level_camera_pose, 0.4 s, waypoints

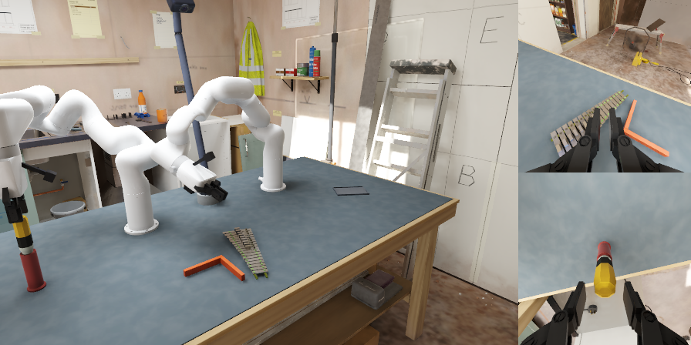R -652 372 854, 0 100 -1, 39 -1 -92, 52. L -141 417 1060, 79 44 -43, -44 -9 -89, 12. Camera 613, -1 31 95, 100 2 0
R337593464500600499539499408052 L465604515579544457456491411012

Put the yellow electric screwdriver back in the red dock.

R337588463500600500539500408052
